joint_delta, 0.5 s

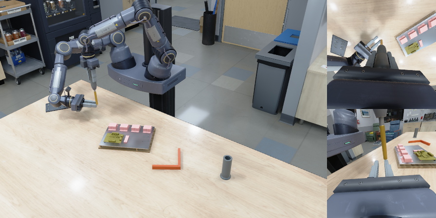R joints 19 84 25 61 20 87 51, 459 -3 96, -57 82 -12, 82 57 0, 16. L joints -25 38 11 88 -28 69 38, 459 11 263, 3 4 -100, 17 98 5, 31. Torso joints 533. Base. Camera 1390 1195 1007, -67 -51 -54, -60 80 -2

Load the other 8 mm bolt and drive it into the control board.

R503494494496501504510501 L507498506496515504490469 B500500500
